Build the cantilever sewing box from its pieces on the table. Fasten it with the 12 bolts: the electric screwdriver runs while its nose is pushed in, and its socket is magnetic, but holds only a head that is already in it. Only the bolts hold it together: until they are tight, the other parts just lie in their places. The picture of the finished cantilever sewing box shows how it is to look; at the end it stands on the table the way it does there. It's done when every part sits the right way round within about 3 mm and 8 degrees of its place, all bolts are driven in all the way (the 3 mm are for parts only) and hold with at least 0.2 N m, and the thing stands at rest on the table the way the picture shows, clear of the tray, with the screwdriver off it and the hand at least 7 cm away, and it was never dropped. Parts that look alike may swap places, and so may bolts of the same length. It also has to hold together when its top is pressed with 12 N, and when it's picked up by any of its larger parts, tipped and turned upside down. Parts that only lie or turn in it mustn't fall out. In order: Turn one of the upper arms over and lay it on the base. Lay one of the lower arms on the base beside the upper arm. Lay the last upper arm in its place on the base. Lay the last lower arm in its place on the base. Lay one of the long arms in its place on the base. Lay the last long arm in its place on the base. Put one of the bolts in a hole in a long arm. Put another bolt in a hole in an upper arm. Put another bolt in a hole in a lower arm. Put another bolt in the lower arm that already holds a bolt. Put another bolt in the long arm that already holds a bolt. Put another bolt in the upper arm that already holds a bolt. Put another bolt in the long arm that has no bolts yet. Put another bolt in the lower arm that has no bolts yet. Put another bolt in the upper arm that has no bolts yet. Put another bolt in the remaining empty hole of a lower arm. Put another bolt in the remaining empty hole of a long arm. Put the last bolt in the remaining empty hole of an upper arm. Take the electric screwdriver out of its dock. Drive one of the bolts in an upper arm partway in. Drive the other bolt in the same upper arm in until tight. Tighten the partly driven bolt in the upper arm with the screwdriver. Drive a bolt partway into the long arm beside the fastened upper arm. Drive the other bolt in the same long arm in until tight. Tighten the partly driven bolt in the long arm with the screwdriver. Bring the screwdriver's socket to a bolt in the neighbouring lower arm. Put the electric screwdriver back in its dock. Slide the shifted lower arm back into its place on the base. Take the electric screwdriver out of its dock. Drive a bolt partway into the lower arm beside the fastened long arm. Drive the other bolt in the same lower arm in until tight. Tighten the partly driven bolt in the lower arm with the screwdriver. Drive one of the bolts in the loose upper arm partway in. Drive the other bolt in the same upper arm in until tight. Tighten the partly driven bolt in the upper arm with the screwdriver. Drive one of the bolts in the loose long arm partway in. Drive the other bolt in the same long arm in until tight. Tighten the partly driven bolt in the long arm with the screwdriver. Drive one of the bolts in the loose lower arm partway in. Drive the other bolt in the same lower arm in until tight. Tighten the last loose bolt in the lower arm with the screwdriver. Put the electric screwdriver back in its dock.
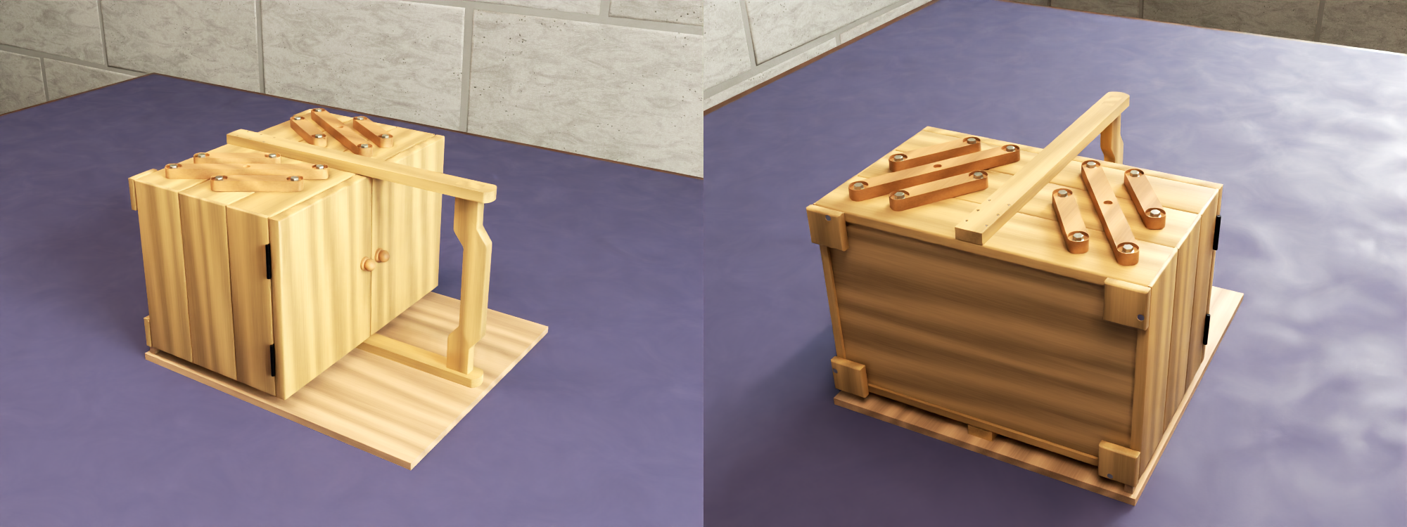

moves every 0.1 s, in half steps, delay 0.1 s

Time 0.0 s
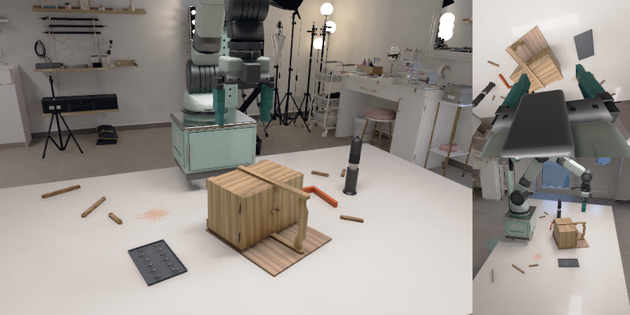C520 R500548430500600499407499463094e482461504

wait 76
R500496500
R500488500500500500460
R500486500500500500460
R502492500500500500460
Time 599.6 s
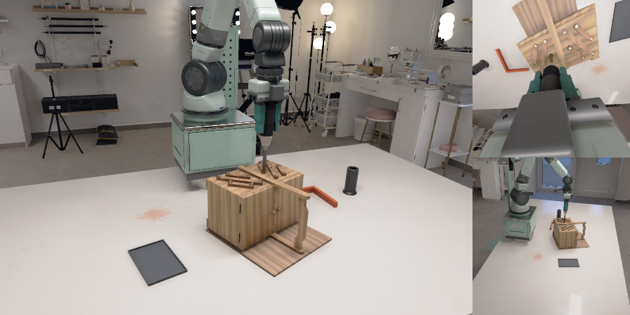C520 R517565473500600500413500451035e492454530

R500494500
R498486502
R499478506
R500472516
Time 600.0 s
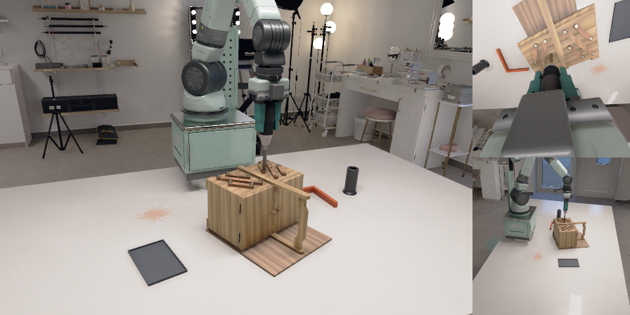C520 R517564473500600500413500451035e491453530

R500482537
R499492551
R498498548
R499498531
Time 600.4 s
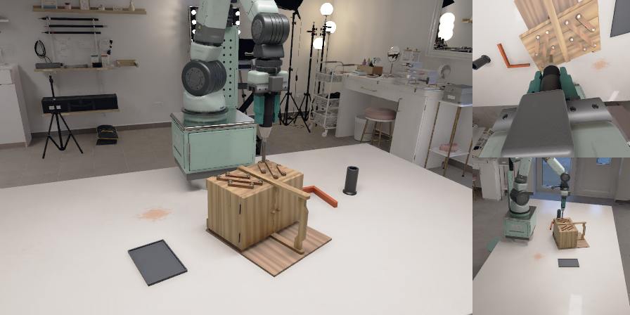C520 R517561480500600500413500451035e485451535

hold
hold
R500498500
hold
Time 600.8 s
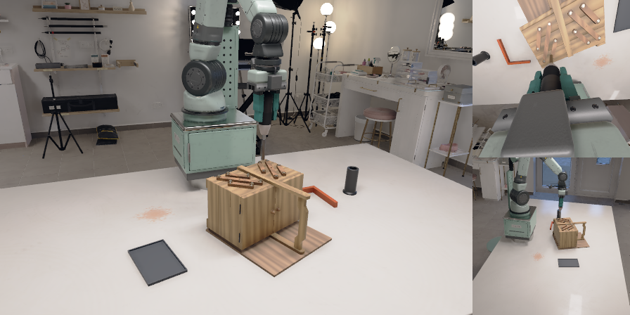C520 R517561484500600500413500451035e483451537

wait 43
R498498502
R495500505
R494502510
R492504512
R492506510
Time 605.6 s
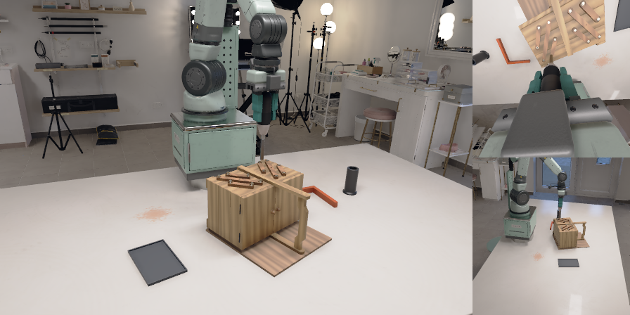C520 R516561485500600500413500451035e482450538

R494506508
R497504505
hold
hold
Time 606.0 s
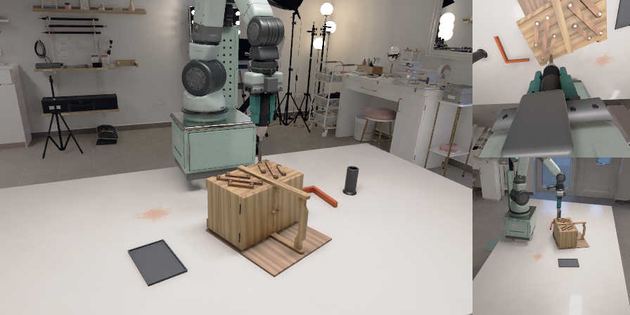C520 R515563487500600500413500451035e481450538

R500498500
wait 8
R498498502
hold
R500498500
hold
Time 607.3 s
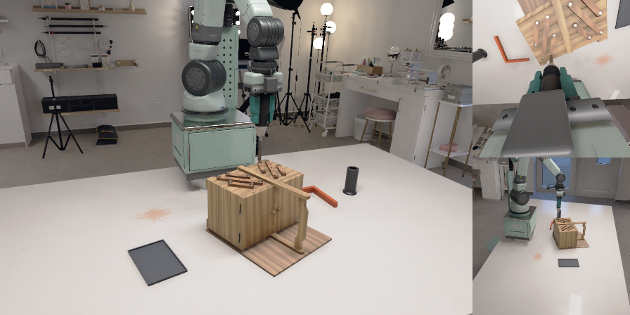C520 R515563487500600500413500451035e481450538

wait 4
R500500500
R500502500
R500502500
R500502500
R500502500
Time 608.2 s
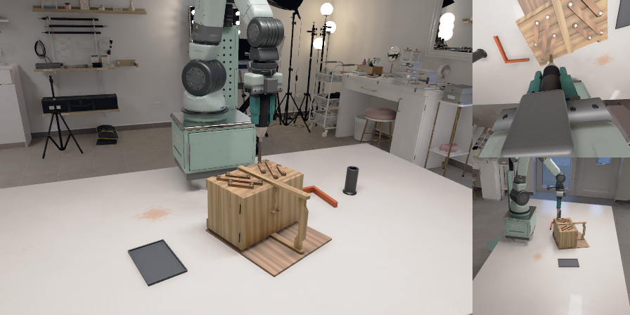C520 R515563487500600500413500451035e481450538

R500502500
R502500498
hold
R500500500
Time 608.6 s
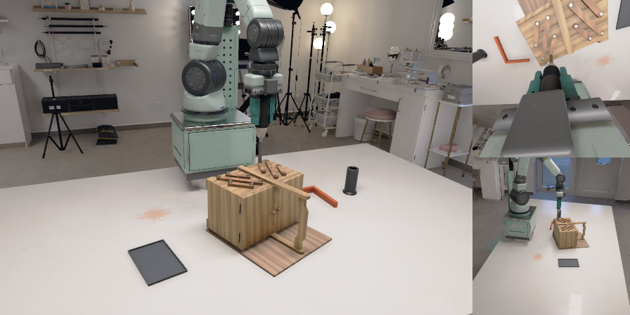C520 R515564487501600500413501451035e481450538

R500506500
R500510500
R500510500
R500508500
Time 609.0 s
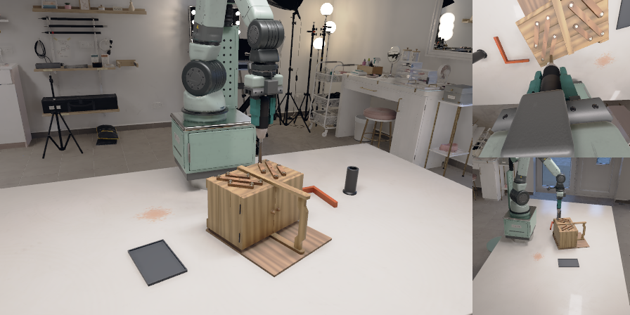C520 R515564487501600500413500451035e482451537

hold
hold
hold
R500508500
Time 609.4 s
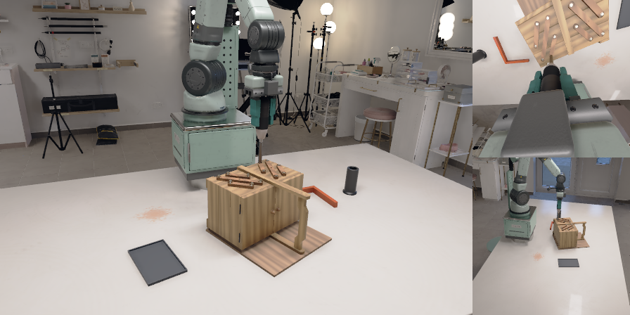C520 R515565486500600500413500451035e483451537

hold
hold
hold
hold
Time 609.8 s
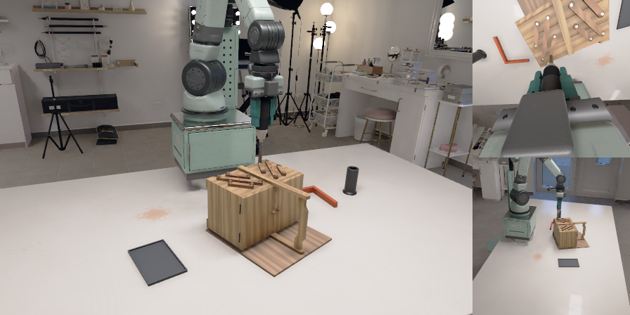C520 R515565486500600500413500451035e483451537

hold
hold
hold
hold
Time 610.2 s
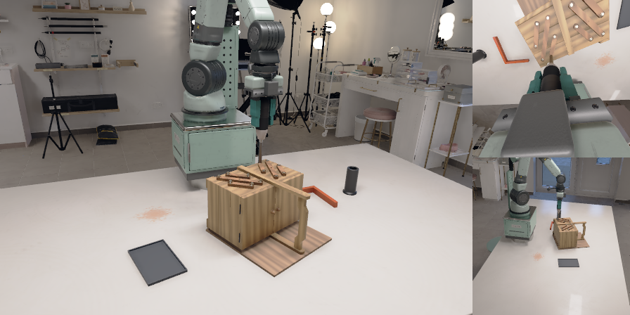C520 R515565486500600500413500451035e483451537

hold
hold
hold
hold
